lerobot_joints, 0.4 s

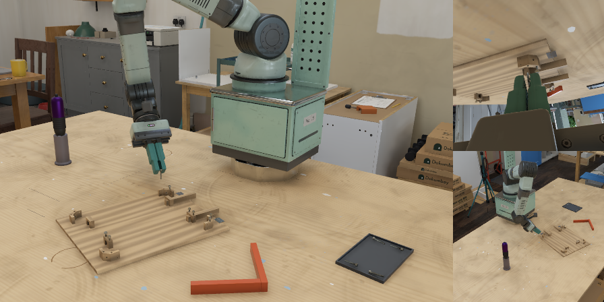R joints 29 57 -17 130 87 57 -10, 304 -130 68, 34 59 -73, -86 50 1, 6. Camera 1094 614 485, -78 -53 -33, -57 82 2
{"j1.pos": 29.4, "j2.pos": 57.3, "j3.pos": -17.1, "j4.pos": 130.4, "j5.pos": 87.0, "j6.pos": 56.5, "j7.pos": -9.8, "grip.pos": 7}

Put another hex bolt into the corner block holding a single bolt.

{"j1.pos": 27.7, "j2.pos": 58.1, "j3.pos": -15.3, "j4.pos": 130.6, "j5.pos": 90.1, "j6.pos": 55.3, "j7.pos": -9.5, "grip.pos": 0}
